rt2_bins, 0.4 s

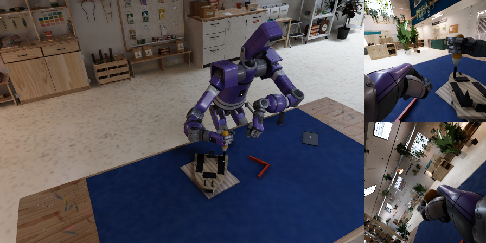R 498 -395 293, 18 98 5, 98 -19 4, 0, tips 36 63 103, 20 35 70, 5 34 69, -9 32 64. L 458 -267 188, 0 -54 -84, -94 29 -18, 0, tips 35 -65 102, 21 -42 64, 5 -40 64, -10 -38 58. Base. Camera 1391 -1097 1104, -77 34 -54, 44 90 -5

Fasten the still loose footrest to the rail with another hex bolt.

0 128 128 128 128 128 128 255 128 128 128 128 128 128 129 128 127 128 128 128 128 128 128 128 128 128 255 128 128 128 128 128 128 128 128 128 128 128 128 128 103 128
